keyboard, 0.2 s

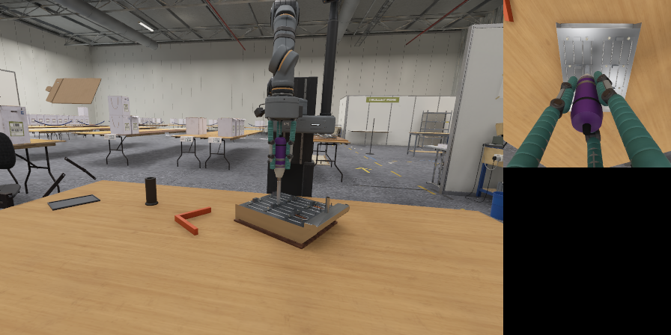R 90 128 732, 1 100 -1, -2 1 100, 36. Base. Camera 1086, 0 19 98, 100 -2 0

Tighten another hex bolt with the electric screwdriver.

> a1 x36
